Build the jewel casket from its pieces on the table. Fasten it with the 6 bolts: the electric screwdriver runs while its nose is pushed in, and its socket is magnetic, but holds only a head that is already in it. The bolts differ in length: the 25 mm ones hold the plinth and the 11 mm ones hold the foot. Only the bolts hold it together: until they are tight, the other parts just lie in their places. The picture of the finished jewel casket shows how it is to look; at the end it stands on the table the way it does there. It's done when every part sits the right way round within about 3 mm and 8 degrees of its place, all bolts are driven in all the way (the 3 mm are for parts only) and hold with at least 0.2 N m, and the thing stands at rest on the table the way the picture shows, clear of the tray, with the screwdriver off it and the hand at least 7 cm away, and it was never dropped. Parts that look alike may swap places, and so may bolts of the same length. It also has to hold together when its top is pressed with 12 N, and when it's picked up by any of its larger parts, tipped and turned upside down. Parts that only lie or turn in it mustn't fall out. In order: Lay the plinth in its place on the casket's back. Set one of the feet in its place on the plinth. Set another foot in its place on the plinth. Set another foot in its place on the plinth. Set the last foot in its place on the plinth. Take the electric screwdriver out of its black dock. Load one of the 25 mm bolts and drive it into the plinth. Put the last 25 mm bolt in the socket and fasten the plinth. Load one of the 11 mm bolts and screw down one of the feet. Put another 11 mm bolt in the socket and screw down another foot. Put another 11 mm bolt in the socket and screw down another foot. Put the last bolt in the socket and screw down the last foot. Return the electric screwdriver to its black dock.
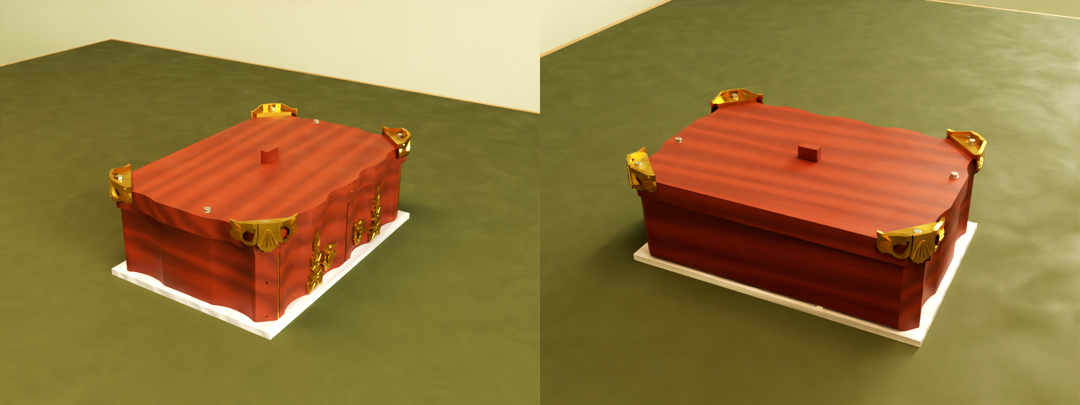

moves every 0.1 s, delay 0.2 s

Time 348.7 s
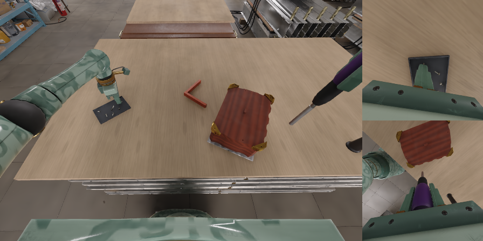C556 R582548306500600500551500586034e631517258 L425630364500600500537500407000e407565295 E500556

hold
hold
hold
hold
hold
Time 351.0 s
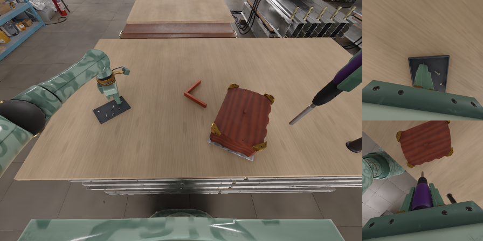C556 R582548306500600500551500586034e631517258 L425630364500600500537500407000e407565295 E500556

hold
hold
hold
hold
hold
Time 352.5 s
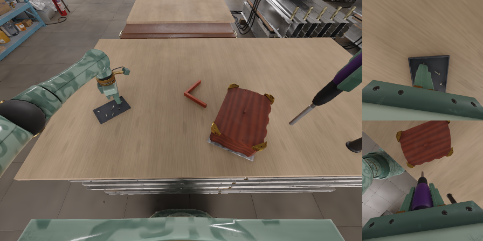C556 R582548306500600500551500586034e631517258 L425630364500600500537500407000e407565295 E500556

hold
hold
hold
L500497500
L500493500
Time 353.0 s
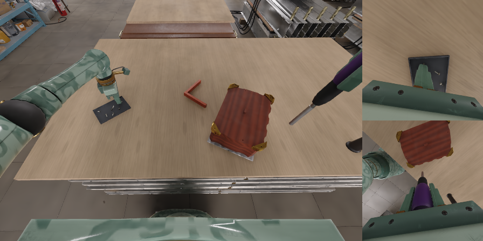C556 R582548306500600500551500586034e631517258 L425630364500600500537500407000e407565295 E500556

L500490499
L499490499
L499493499
hold
hold
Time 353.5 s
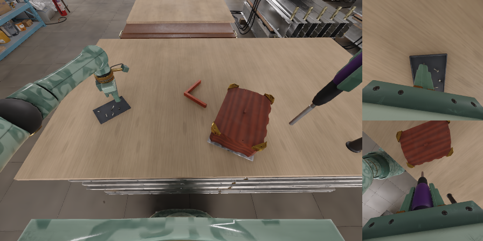C556 R582548306500600500551500586034e631517258 L425626364500600500537500407000e406564295 E500556

hold
hold
hold
hold
hold
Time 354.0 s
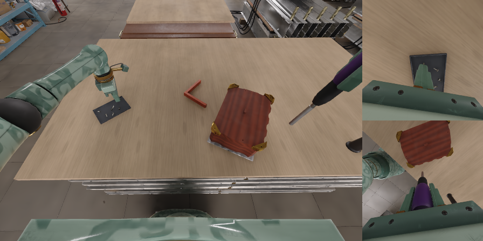C556 R582548306500600500551500586034e631517258 L425626364500600500537500407000e406564295 E500556

hold
hold
hold
hold
hold
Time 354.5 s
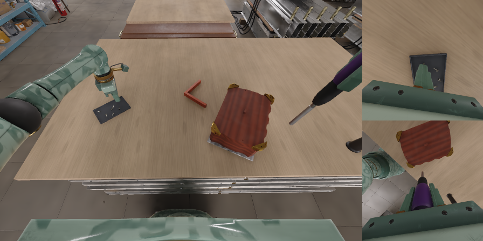C556 R582548306500600500551500586034e631517258 L425626364500600500537500407000e406564295 E500556

hold
hold
hold
hold
hold
hold
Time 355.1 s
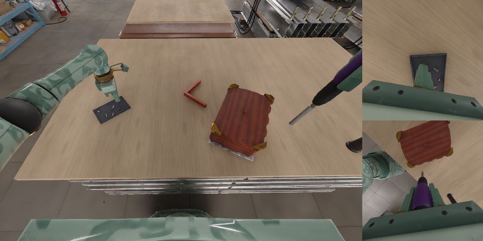C556 R582548306500600500551500586034e631517258 L425626364500600500537500407000e406564295 E500556

hold
hold
hold
hold
hold
hold
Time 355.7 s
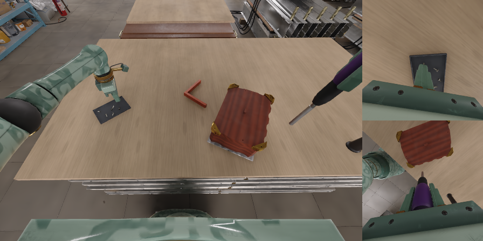C556 R582548306500600500551500586034e631517258 L425626364500600500537500407000e406564295 E500556

hold
hold
hold
hold
hold
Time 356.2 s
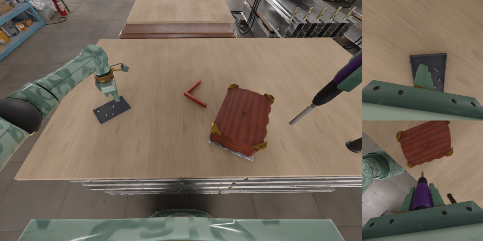C556 R582548306500600500551500586034e631517258 L425626364500600500537500407000e406564295 E500556

hold
hold
hold
hold
hold
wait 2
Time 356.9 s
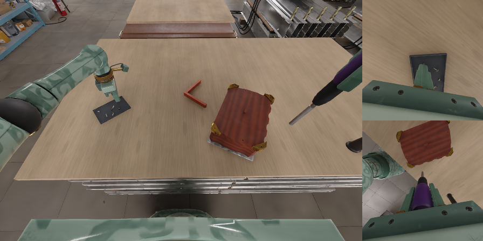C556 R582548306500600500551500586034e631517258 L425626364500600500537500407000e406564295 E500556

hold
hold
hold
hold
hold
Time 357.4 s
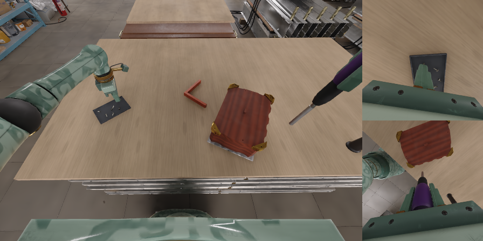C556 R582548306500600500551500586034e631517258 L425626364500600500537500407000e406564295 E500556

hold
hold
hold
hold
L500500500
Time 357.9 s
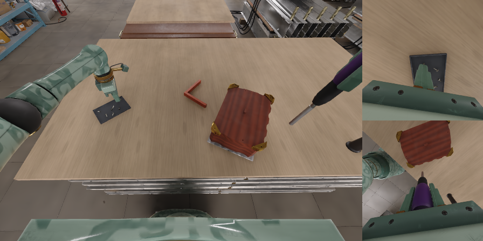C556 R582548306500600500551500586034e631517258 L425626364500600500537500407000e406564295 E500556

L500503500
L500505499
L500506499
L499505499
L500503500
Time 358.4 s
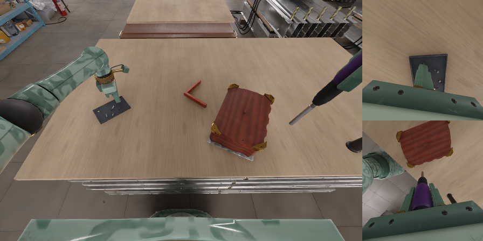C556 R582548306500600500551500586034e631517258 L425628364500600500537500407000e406565295 E500556

L500502500
hold
L500500499501500500514
L500500499501500500511
hold
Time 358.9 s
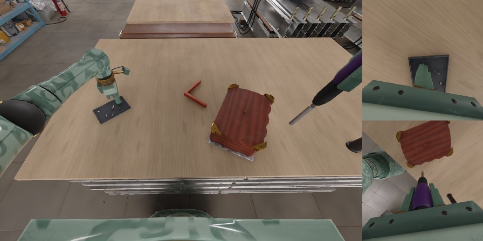C556 R582548306500600500551500586034e631517258 L425630364500600501537501407014e407565294 E500556

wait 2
L500499500
hold
L501499500
L502500500
L502500500
L502499500
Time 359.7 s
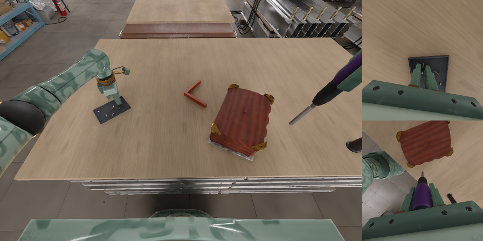C556 R582548306500600500551500586034e631517258 L425630364500600501537501407011e407566294 E500556

L501499500
hold
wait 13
L500500499499500500500
hold
L500500500
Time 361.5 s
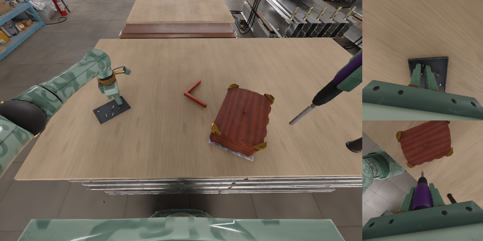C556 R582548306500600500551500586034e631517258 L426630365500600500537500407011e408566295 E500556

L500500500
L500501499
hold
hold
L500499499
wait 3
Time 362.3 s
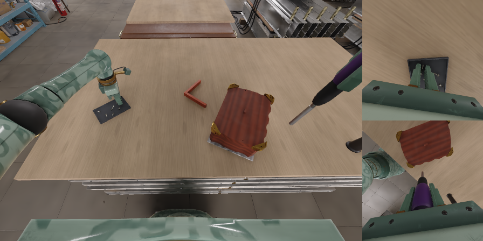C556 R582548306500600500551500586034e631517258 L426630364500600500537500407011e408566295 E500556

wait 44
L500500500500500500497
L499500500500500500504
hold
hold
hold
L499499499
L498499498
L497499498
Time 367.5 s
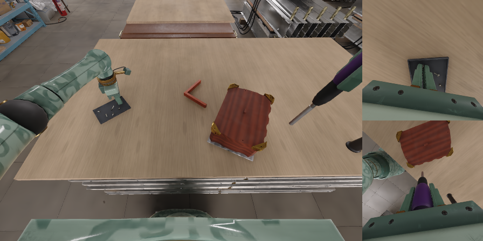C556 R582548306500600500551500586034e631517258 L426630365500600500537500407005e408566295 E500556

L497499498
L498500499
hold
hold
L501500500500500500497
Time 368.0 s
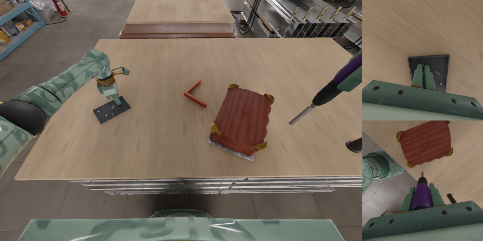C556 R582548306500600500551500586034e631517258 L424630364500600500537500407005e407566294 E500556

hold
L500500499
hold
hold
L500500499500500500504
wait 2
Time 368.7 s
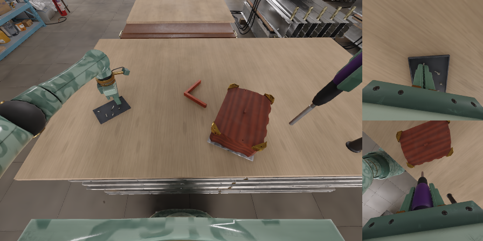C556 R582548306500600500551500586034e631517258 L425630364500600500537500407002e407566294 E500556

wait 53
L500491500501501500500
L501478501502503499500
L506468501507513497500
L514465499514524495500
R490498504 L521466496518530495500
R477499512 L526466495520532495500
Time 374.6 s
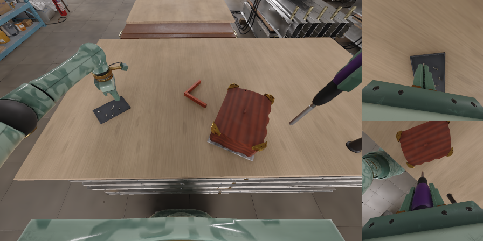C556 R582548306500600500551500586034e631517258 L426622365502600505528505404002e402564293 E500556

R468499518 L531473494520531497500
R464499521 L535481493522530500500
R461499521 L539488492524529502500
R458499521 L541494490525528504500
R458499522 L542497489525527506500
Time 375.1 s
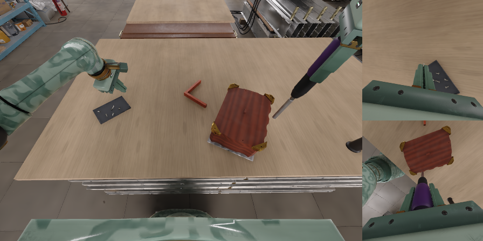C556 R568548315500600499551500586034e621511273 L443606362520590540468544416002e390568281 E500556

R460499522 L541497489526525507500
R460498523 L540497488528524508500
R459498523 L540497488529522510500
R459498525 L540496488529520512500
R459498526 L541493488530518513500
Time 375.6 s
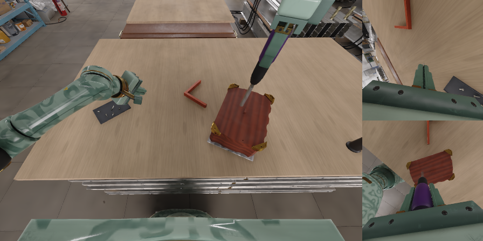C556 R548548326500600499551501586034e606507287 L464604356534569563433565464002e390576275 E500556

R459498525 L540493487531516514500
R459499523 L539495485531515515500
R459501522 L538498484531513516500
R459502521 L538502485532510516500
R462504520 L535505493531508515500
